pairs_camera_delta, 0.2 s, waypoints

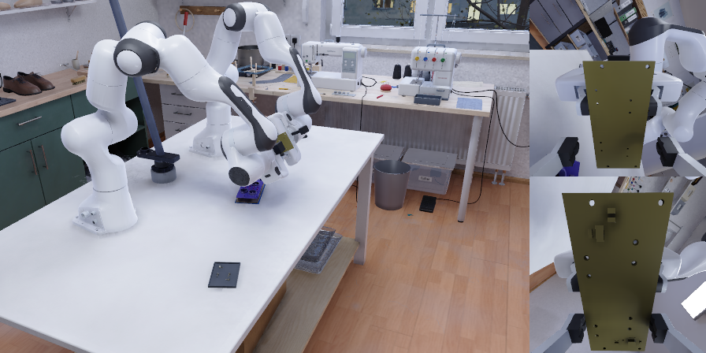R 42 -105 1689, 42 -38 82, -47 -87 -16, 63. L 41 -112 1737, -42 38 -82, -47 -87 -16, 78. Camera 1587, -2 -91 -42

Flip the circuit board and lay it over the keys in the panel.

R: position x=+0 y=+0 z=+0 rotation rx=-0.1 ry=-0.2 rz=+0.6 grip=-11 | L: position x=-9 y=+8 z=-16
